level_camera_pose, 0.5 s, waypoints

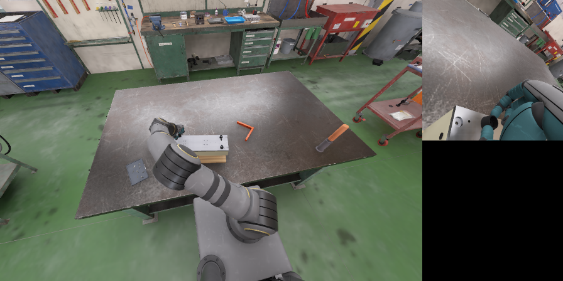R -175 625 490, 0 100 0, 47 0 88, 5, tips 15 26 90, 15 52 91, 5 37 58. Base. Camera 1551, 0 80 59, 100 0 0
R456656373500600500547500588005t500500500i500500500m500500500 B500500500

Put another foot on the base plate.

R456661373500600500547500588004t500501500i500498499m500500499
